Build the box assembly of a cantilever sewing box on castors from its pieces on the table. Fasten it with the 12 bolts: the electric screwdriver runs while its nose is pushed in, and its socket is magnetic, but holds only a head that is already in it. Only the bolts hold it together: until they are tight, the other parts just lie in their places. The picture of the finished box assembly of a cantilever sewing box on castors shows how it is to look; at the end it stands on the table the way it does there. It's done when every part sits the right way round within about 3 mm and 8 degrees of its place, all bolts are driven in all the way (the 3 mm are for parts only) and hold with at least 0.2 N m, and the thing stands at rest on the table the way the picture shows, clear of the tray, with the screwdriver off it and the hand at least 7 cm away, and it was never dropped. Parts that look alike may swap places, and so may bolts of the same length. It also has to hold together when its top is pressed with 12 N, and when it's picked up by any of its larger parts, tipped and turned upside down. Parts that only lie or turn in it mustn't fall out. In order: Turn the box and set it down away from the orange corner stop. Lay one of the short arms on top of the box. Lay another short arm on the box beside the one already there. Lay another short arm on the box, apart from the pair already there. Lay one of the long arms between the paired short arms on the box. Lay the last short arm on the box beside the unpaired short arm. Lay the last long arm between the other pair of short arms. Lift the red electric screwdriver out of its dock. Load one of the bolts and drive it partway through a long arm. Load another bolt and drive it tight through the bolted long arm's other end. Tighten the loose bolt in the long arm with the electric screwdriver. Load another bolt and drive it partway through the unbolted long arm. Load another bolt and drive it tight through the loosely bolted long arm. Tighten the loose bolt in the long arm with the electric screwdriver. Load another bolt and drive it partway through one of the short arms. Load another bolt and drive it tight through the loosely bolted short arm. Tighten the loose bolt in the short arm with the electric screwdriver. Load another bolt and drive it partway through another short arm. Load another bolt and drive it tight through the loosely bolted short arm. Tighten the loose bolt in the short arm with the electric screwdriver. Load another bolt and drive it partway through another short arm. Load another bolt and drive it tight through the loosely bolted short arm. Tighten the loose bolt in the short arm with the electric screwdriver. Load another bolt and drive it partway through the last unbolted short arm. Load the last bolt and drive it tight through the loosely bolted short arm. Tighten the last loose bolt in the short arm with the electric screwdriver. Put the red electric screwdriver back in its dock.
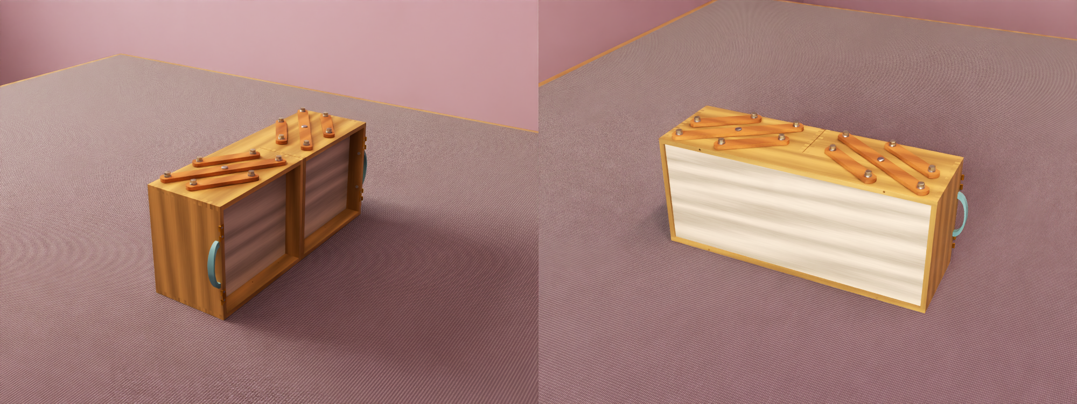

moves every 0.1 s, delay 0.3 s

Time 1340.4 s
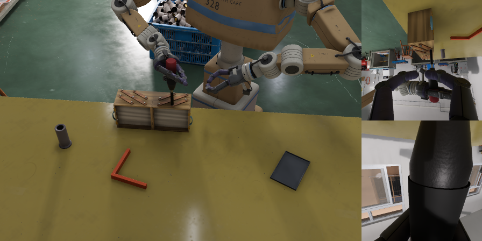C544 R497681479528500404596498528000t500524642i500531657e444674592 L525699500416550520476500403011t500514630i500486631e639662485

Rt515533466i483440478
Rt515533466i483440478
Rt515533466i483440478
Rt515533466i483440478
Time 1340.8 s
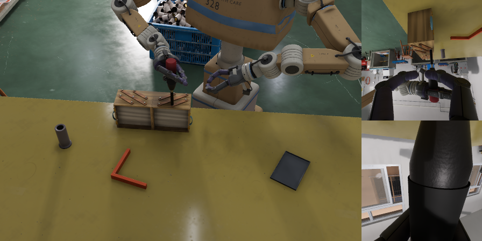C544 R497681479528500404596498528000t500524642i500531657e444674592 L525699500416550520476500403011t500514630i500486631e639662485

Rt515533466i483440478
Rt515533466i483440478
Rt515533466i483440478
Rt515533466i483440478
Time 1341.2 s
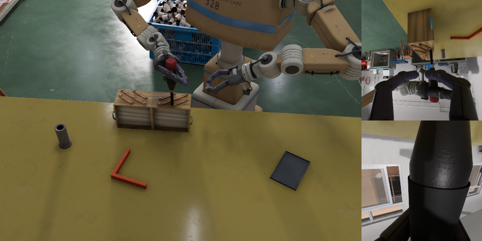C544 R497681479528500404596498528000t500524642i500531657e444674592 L525699500416550520476500403011t500514630i500486631e639662485

Rt515533466i483440479
Rt515533466i483440479
Rt515533466i483440479
Rt515533466i483440479
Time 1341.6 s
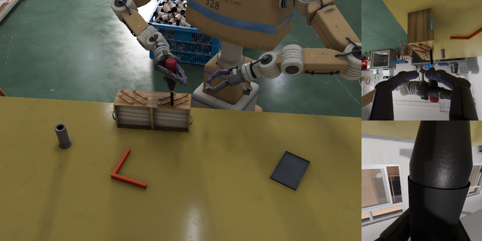C544 R497681479528500404596498528000t500524642i500531657e444674592 L525699500416550520476500403011t500514630i500486631e639662485

Rt515533466i483440479
Rt515533466i483440479
Rt515533466i483440478
Rt515533466i483440478
